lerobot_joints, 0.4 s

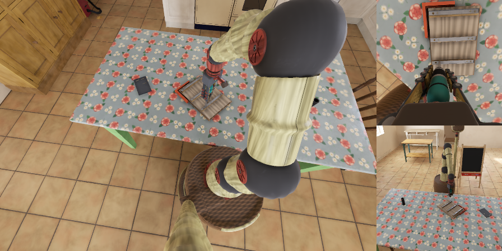R joints 13 -3 34 106 1 43 -37, 473 -94 926, 1 1 -100, 40 -92 -1, 34. Torso joints 154. Base. Camera 31 172 1623, 38 -13 -91, -31 -95 0
{"j1.pos": 12.6, "j2.pos": -3.0, "j3.pos": 33.9, "j4.pos": 106.1, "j5.pos": 1.2, "j6.pos": 43.1, "j7.pos": -36.7, "grip.pos": 25, "t1.pos": 154.5, "forward.pos": 0.0, "left.pos": 0.0, "turn_left.pos": 0.0}

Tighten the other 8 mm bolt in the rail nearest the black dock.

{"j1.pos": 13.9, "j2.pos": -1.7, "j3.pos": 33.6, "j4.pos": 105.0, "j5.pos": 3.1, "j6.pos": 44.7, "j7.pos": -39.4, "grip.pos": 1, "t1.pos": 154.4, "forward.pos": -0.1, "left.pos": -0.1, "turn_left.pos": 0.0}
